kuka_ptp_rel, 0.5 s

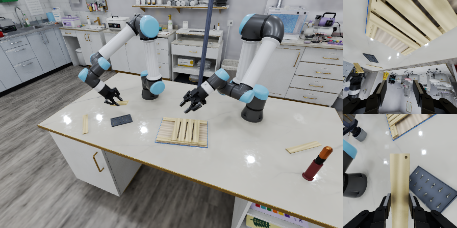R joints -38 3 118 86 82 57, 403 -480 134, -35 45 -82, 91 -3 -41, 36. L joints 24 0 141 188 69 -5, 405 21 208, 47 -62 -63, 68 71 -18, 54. Camera 1223 292 805, -73 -32 -60, -39 92 -3

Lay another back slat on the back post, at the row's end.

R: PTP_REL {A1 10.55, A2 8.70, A3 -9.25, A4 -20.06, A5 -12.20, A6 -12.66}
R: GRIP(32.1)
L: PTP_REL {A1 0.57, A2 8.23, A3 -1.83, A4 23.43, A5 -3.10, A6 -11.67}
